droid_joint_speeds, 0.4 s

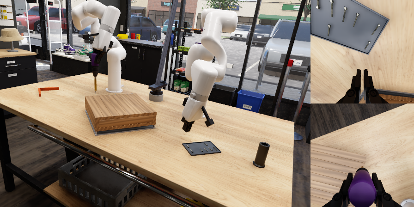R joints 105 -46 -50 130 -55 84 -89, 426 -151 303, 36 -12 -93, -35 -94 -1, 36. L joints -67 3 48 139 12 46 -135, 436 418 90, -5 -21 -98, 95 -31 2, 5. Camera 1324 738 522, -82 -46 -34, -51 85 9

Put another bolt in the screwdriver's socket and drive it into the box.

[0.00, 0.00, 0.00, 0.00, 0.00, 0.00, 0.00, 0.99, -0.19, 0.17, 0.24, -0.06, -0.60, -0.15, -0.30, 0.91]
